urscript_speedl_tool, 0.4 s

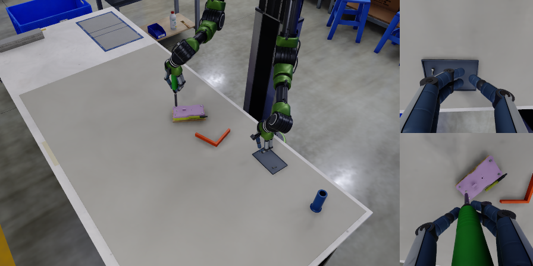R -127 1033 1297, 1 100 -2, 87 -2 -50, 17, tips 0 -17 146, 12 16 147, -12 17 146. L 287 1164 1008, -3 100 -1, -50 0 87, 8, tips 0 13 145, 12 -12 146, -12 -12 147. Base. Camera 1995, 0 73 69, 100 0 0

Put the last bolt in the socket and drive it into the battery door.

speedl(in_tool([0.000, 0.000, 0.000, 0.00, 0.00, 0.00]), a=5) # right
rq_move(251) # right
set_thumb([0.000, 0.000, 0.000]) # right
set_index([0.000, 0.000, 0.000]) # right
set_middle([0.000, 0.000, 0.000]) # right
speedl(in_tool([-0.072, -0.163, 0.034, 0.14, -0.25, 0.03]), a=5) # left
rq_move(239) # left
set_thumb([0.000, 0.000, 0.000]) # left
set_index([0.000, 0.000, 0.000]) # left
set_middle([0.000, 0.000, 0.000]) # left
set_base([0.000, 0.000, 0.000])
